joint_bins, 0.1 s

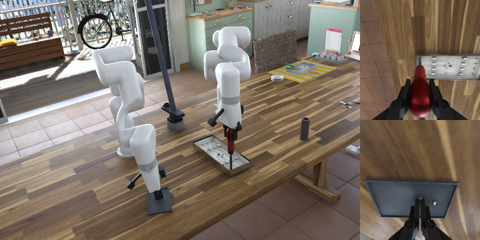R joints -7 14 -4 138 21 28 85, 485 -398 30, 6 14 -99, -91 42 0, 2. L joints 35 30 5 79 -2 70 -54, 547 -53 210, 0 -1 -100, -100 6 0, 35. Camera 1476 -857 920, -76 46 -46, 55 83 -8

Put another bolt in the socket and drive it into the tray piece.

127 125 128 128 128 132 124 0 128 129 128 126 128 129 128 0
